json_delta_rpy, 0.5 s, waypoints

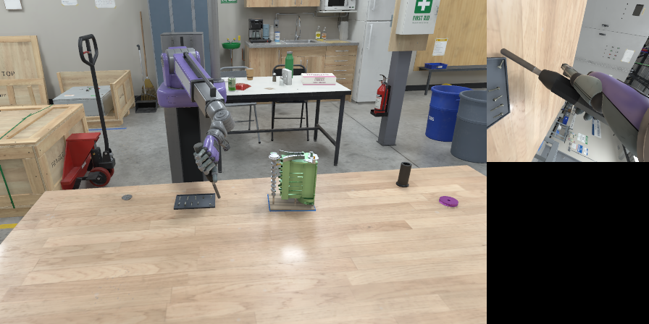R 782 82 151, 29 -80 -53, 93 35 -3, 0, tips 66 96 79, 21 45 89, 5 37 84, -11 33 79, -28 41 74. Base. Camera 1829 171 659, -91 7 -42, 8 100 -1

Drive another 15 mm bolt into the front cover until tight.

{"arm": {"position": {"x": -32.9, "y": -16.7, "z": -26.4}, "rotation": {"roll": 17.6, "pitch": 11.7, "yaw": -25.2}, "thumb": {"thumb_x": -1.3, "thumb_y": -0.6, "thumb_z": 1.1}, "index": {"index_x": 0.1, "index_y": -1.6, "index_z": -3.8}, "middle": {"middle_x": 0.1, "middle_y": -0.3, "middle_z": -5.0}, "ring": {"ring_x": 0.0, "ring_y": -0.6, "ring_z": -4.5}, "little": {"little_x": 0.0, "little_y": -0.4, "little_z": -1.3}}, "base": {"forward": -0.2, "left": -0.2, "turn_left": 0.0}}
